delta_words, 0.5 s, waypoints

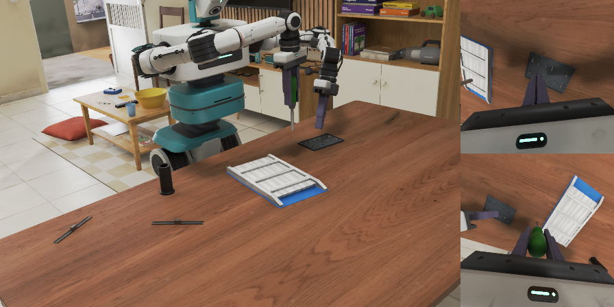R 170 498 1617, 0 100 -1, -62 -1 -79, 35. L 285 651 1762, -22 94 -27, 50 35 79, 2. Base. Camera 722, -3 39 92, 100 7 0

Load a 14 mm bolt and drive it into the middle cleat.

R down 3 away 1 tipaway 0 close 35 L left 30 up 11 near 35 tipnear 8 ccw 25 tipleft 26 close 2 B500500500
